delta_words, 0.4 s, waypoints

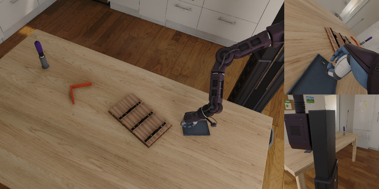R 310 1184 714, -13 99 -1, -99 -14 -7, 1, tips 15 29 91, 15 50 92, 6 36 62, -8 34 55, -18 33 50. Base. Camera 1208, 4 79 62, 100 -6 0

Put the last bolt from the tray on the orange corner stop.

R down 4 tipaway 0 open 1t500500500i500500500m500499499r500500500l500499500 B500500500
